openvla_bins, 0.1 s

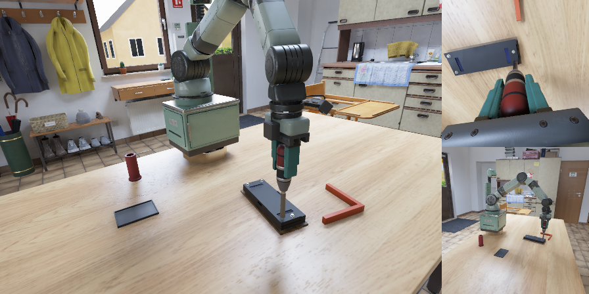R 145 47 560, 7 93 37, 37 32 -87, 35. Camera 1195, -6 -93 -37

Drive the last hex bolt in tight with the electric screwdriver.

128 129 129 128 128 128 0
